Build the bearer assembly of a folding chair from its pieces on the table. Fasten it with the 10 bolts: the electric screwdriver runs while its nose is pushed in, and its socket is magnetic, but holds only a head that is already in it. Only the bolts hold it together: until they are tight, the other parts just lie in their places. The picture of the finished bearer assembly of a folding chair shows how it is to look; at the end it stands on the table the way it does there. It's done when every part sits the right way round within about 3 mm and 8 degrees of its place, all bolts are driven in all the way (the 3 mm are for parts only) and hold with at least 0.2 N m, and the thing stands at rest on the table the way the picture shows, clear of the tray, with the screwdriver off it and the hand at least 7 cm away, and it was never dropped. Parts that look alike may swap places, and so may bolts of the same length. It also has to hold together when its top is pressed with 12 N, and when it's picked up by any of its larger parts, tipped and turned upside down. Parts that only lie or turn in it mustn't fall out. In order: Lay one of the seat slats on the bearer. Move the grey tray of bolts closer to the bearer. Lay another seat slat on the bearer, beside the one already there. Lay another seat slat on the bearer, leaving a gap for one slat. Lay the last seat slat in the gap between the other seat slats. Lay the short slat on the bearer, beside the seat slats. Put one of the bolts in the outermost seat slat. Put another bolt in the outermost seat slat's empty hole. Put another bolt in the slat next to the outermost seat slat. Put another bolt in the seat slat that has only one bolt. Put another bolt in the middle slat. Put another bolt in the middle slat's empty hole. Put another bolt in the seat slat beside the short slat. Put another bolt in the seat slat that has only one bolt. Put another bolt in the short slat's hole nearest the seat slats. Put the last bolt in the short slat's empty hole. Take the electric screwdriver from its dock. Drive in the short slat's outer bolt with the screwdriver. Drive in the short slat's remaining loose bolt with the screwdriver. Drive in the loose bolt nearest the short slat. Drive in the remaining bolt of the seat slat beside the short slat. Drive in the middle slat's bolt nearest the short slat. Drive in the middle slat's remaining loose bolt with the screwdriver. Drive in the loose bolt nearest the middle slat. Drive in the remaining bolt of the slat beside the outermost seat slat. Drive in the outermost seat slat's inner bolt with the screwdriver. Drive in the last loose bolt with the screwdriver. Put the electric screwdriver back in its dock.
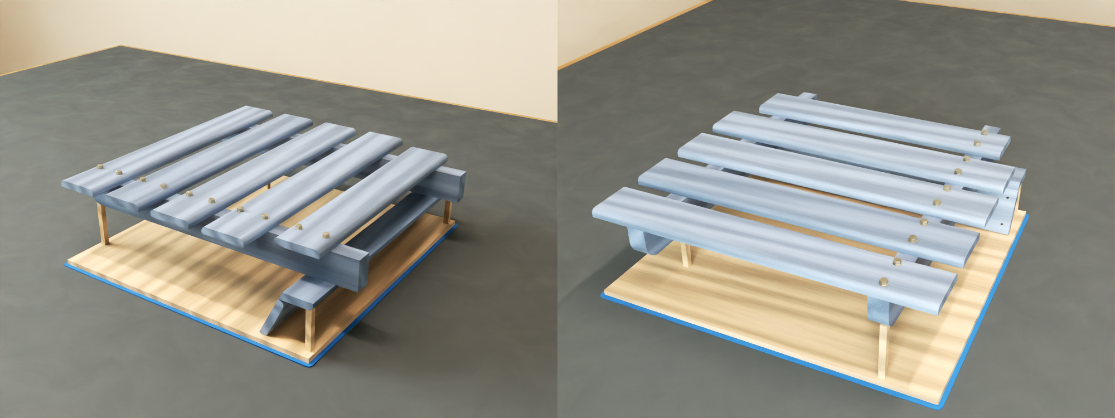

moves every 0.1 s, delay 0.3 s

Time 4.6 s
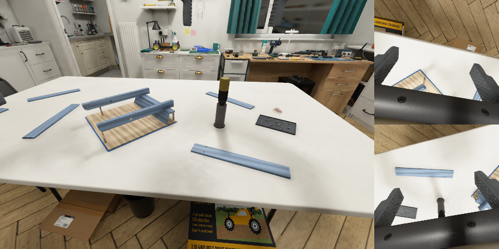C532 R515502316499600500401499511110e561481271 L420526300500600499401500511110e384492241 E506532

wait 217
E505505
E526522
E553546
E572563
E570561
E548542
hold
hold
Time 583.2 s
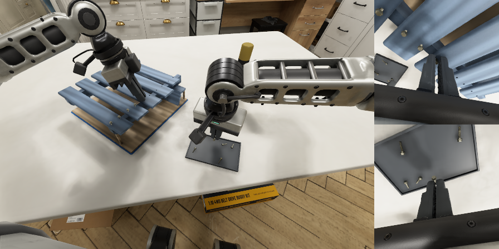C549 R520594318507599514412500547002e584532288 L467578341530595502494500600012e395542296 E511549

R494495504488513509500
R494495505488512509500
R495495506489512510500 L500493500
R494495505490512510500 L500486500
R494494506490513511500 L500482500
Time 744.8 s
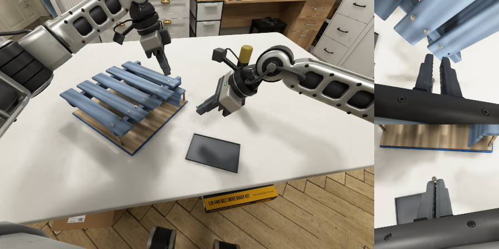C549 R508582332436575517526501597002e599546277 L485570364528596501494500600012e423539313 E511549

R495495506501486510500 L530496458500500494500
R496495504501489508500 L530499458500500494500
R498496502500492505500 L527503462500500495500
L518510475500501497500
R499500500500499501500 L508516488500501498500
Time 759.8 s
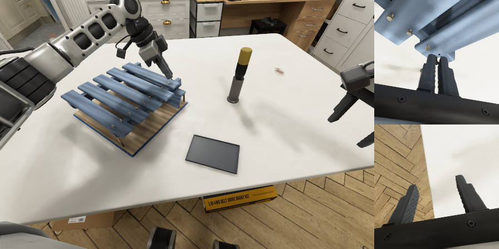C549 R585566298513599505471499596061e624529245 L485578370544590502494500600006e421546311 E511549

hold
R500500500
hold
hold
hold
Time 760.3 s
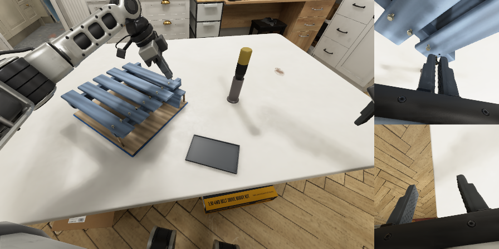C549 R593563295524597509468500595061e626528238 L485578370544590502494500600006e421545311 E511549

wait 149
L500500500500500501500
L501500501500500505500
L501500501499500509500
L502499501499500512500
L502498501499500512500
L502498501500500509500
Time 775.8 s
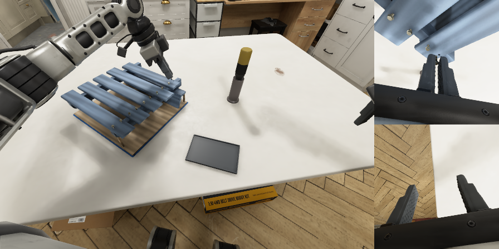C549 R593563295524597508468500595061e626528238 L486578370538593502494500600006e424544312 E511549

L501500500500500506500
L500500500
hold
hold
hold
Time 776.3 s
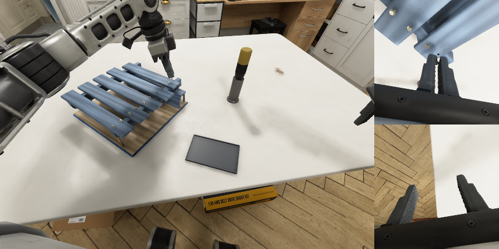C549 R593563295524597508468500595061e626528238 L486577370524597501494500600006e430540314 E511549

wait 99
L501502501
L502506502
L503509503
L502508502
L501505501
L500503500
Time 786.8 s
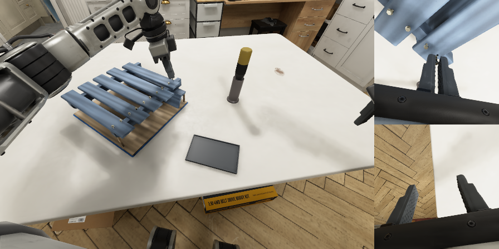C549 R593563295524597508468500595061e626528238 L487579371524597501494500600006e431541314 E511549

hold
hold
hold
hold
hold
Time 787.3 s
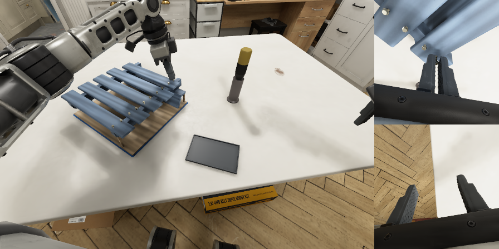C549 R593563295524597509468500595061e626528238 L487580372524597501494500600006e431541315 E511549

hold
hold
hold
hold
hold
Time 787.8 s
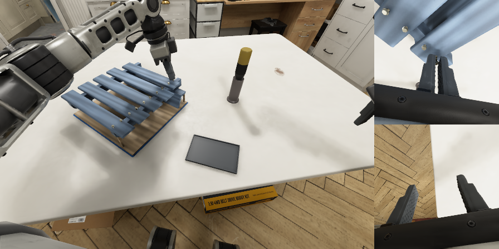C549 R593563295524597508468500595061e626528238 L487580372524597501494500600006e431541315 E511549

hold
hold
hold
hold
hold
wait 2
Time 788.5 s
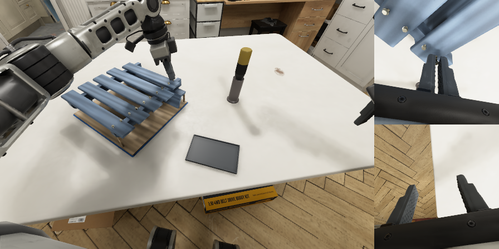C549 R593563295524597509468500595061e626528238 L487580372525597502494500600006e431541315 E511549

hold
hold
L500504500
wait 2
L500503499
L500503500
L499504501
L500503501
L501503501
hold
L501503500
L500501500
L500501500
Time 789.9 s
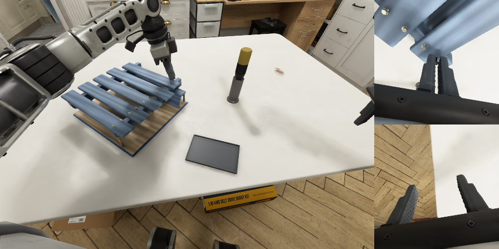C549 R593563295524597508468500595061e626528238 L487581372524597501494500600006e431541315 E511549

L500502500
L500503500
L500503500
L500503500
L500503500
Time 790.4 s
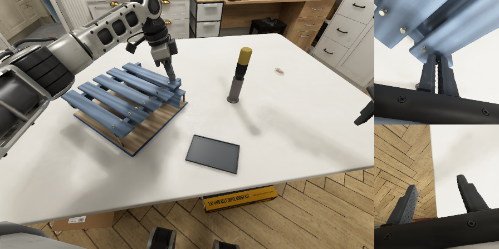C549 R593563295524597508468500595061e626528238 L487582372524597501494500600006e431542314 E511549

L500503500
L500504500
L500505500
hold
hold
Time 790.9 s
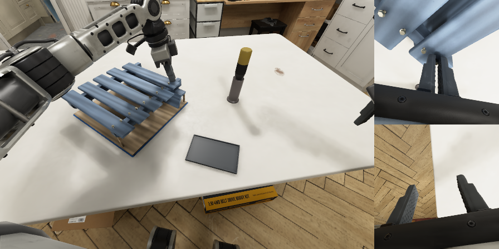C549 R593563295524597509468500595061e626528238 L487582372525597502494500600006e431542315 E511549

hold
L500504500
L500501500500500500500
hold
hold
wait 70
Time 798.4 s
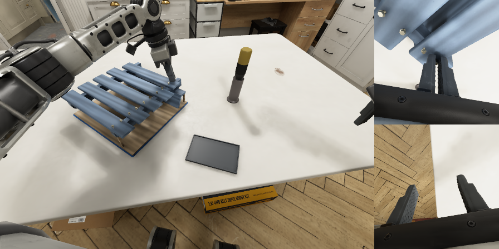C549 R593563295524597508468500595061e626528238 L487582372525597502494500600006e431542314 E511549

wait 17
L500501500499500500500
hold
L500501500500500500514
L500501500500500500506
hold
hold
hold
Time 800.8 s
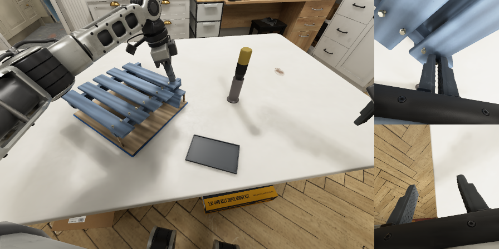C549 R593563295524597508468500595061e626528238 L487582371525597501494500600017e431542314 E511549

hold
hold
hold
L500496500
L500490501
L499484500
